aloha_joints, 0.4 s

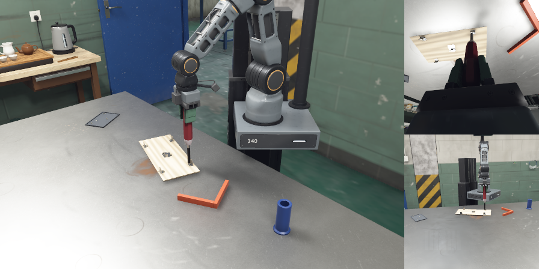R joints 58 4 128 0 47 2, 235 -281 964, -1 0 -100, 86 50 0, 28. Torso joints 480. Base. Camera 1337 -185 1477, -88 -4 -47, -4 100 -2
[1.010, 0.077, 2.241, -0.003, 0.824, 0.038, 0.30, 0.480, 0.000, 0.000, 0.000]

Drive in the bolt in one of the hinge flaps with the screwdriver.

[1.020, 0.077, 2.247, 0.001, 0.818, 0.025, 0.00, 0.480, 0.000, 0.000, 0.001]
